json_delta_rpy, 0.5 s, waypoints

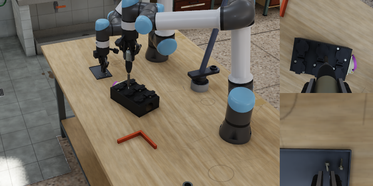R 449 -344 803, 1 1 -100, -3 100 1, 10. L 425 -18 1042, 2 1 -100, 50 -87 0, 34. Camera 1084 1538 1946, -35 -76 -55, -91 41 2

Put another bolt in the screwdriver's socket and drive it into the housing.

{"right": {"position": {"x": -0.2, "y": 0.0, "z": 0.3}}, "left": {"position": {"x": -2.8, "y": -1.5, "z": -3.0}, "grip": 0.28}}
